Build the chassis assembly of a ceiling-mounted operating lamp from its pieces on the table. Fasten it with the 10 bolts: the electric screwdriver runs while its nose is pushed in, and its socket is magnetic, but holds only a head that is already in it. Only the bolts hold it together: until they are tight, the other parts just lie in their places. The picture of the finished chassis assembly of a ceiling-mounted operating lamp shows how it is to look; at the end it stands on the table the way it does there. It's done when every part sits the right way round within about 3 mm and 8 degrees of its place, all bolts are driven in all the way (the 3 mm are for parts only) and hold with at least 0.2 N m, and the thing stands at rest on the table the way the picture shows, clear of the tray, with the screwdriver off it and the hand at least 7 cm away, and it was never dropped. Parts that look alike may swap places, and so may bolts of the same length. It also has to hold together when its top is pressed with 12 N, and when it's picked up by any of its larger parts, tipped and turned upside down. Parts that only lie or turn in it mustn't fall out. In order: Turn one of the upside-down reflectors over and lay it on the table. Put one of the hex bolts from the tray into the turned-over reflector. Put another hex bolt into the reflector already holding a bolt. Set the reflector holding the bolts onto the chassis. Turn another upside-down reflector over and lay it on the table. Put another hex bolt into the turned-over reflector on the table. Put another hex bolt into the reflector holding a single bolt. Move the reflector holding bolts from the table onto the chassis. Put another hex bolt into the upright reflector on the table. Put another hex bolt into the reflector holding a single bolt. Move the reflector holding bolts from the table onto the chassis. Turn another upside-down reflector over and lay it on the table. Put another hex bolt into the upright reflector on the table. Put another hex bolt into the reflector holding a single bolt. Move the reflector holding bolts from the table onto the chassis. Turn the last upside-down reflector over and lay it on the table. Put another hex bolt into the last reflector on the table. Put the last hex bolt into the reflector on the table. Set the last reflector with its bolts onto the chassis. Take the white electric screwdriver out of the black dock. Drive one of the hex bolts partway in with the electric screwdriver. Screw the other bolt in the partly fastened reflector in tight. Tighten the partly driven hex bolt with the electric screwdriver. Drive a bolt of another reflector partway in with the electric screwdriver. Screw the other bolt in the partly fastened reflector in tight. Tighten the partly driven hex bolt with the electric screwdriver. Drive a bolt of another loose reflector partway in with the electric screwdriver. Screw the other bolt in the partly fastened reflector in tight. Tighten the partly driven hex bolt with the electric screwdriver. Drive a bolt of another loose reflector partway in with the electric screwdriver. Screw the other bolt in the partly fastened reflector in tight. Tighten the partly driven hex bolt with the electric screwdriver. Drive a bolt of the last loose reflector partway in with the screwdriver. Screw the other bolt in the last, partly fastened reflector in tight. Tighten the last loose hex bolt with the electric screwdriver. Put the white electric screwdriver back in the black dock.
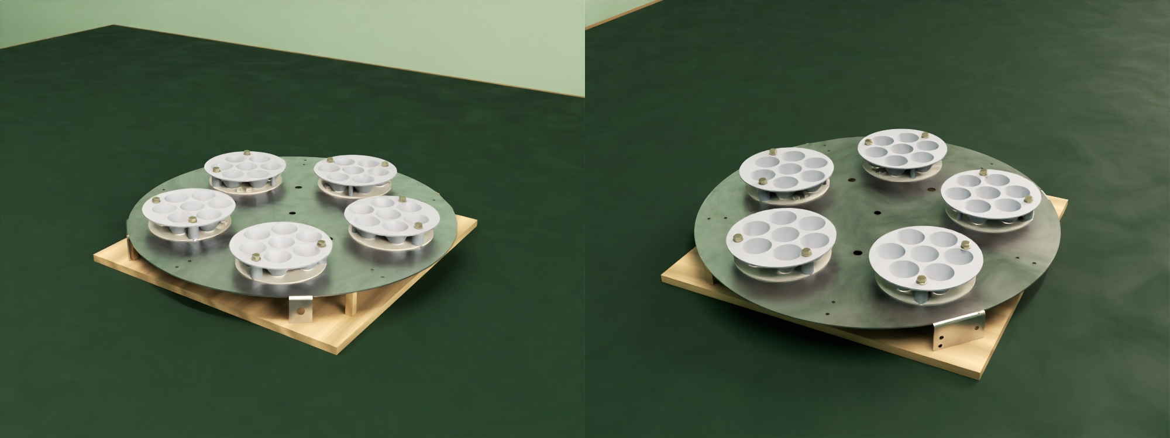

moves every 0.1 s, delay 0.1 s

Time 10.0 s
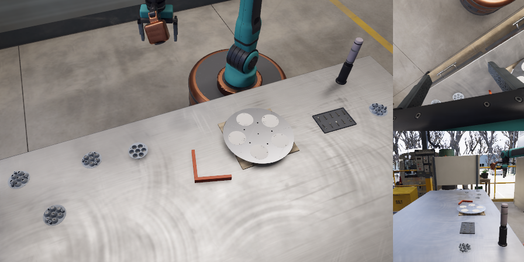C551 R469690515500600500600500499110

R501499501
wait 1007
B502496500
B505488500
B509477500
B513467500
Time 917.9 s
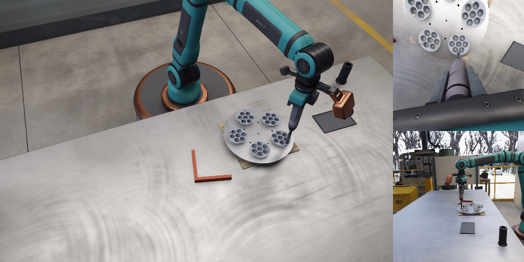C551 R587711440501600499560501580033

hold
hold
hold
hold
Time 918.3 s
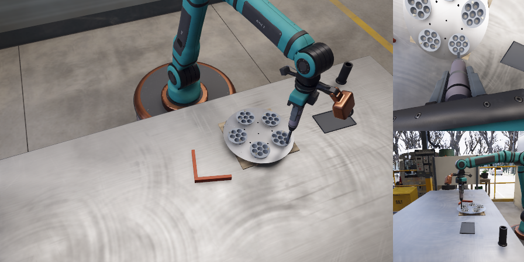C551 R587711440500600499560501580033

hold
hold
hold
hold
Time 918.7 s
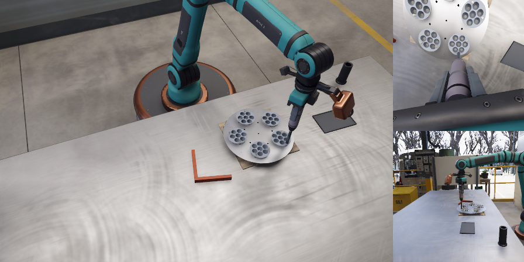C551 R587711440500600499560501580033

R499501503499500499500
R498499507496500499500
R498498511492500499500
R497499514490500499500
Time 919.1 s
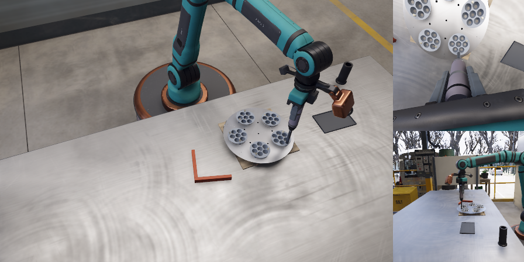C551 R587711441501600494560504580033

R497500515489500498500
R496501515490500498500
R497501515490500499500
R497501515490500499500
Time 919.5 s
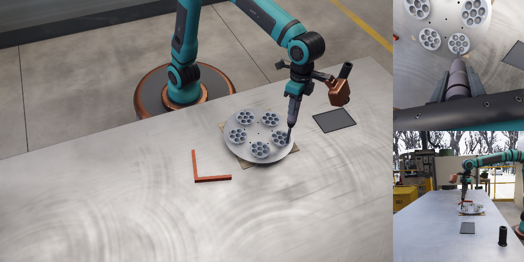C551 R586711446504598480560513579033

R497502515490500499500
R497502516490500499500
R497502515490500499500
R497502514491500499500
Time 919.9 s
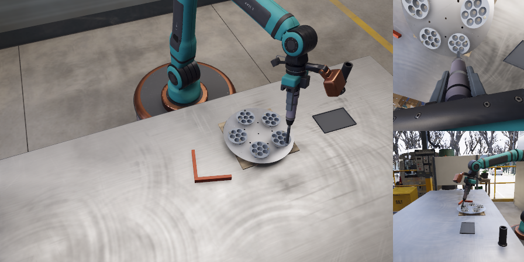C551 R586712451506594467560523576033

R497501513493500499500
R498500513493500499500
R498498512495500499500
R498495509496500500500
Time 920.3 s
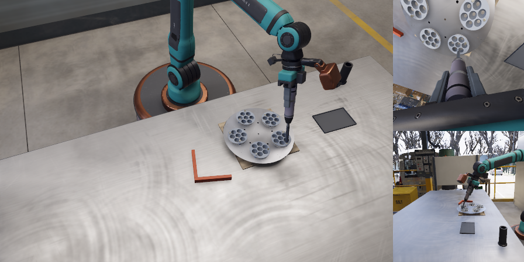C551 R585713455507591458561529574033

R498492505499501500500
R498489502501500500500
R499486501503500501500
R499485499506500501500
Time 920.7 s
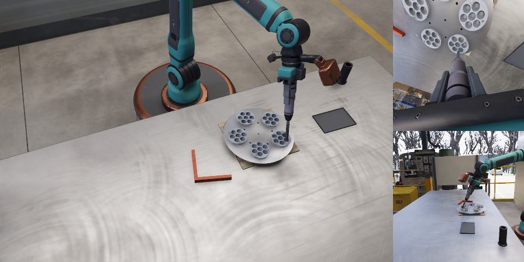C551 R585711456507591459561529574033

R500483498510500501500
R500481497514499502500
R500481496516499502500
R500484494518500503500
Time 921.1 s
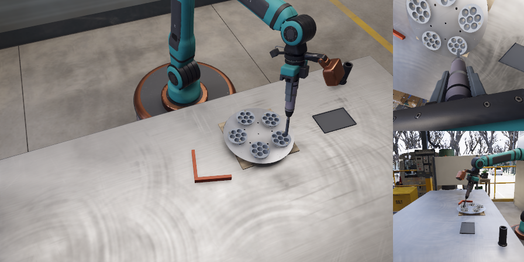C551 R585706456505595471560521578033

R500490494518500502500
R500492494517501502500
R499497496513501502500
R499503497510501501500
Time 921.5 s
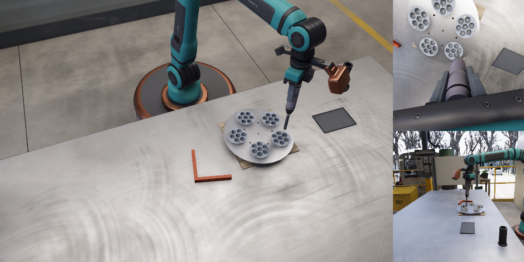C551 R585703453502600492560505580033

R499507499
R499506500503500500500
hold
R499500501
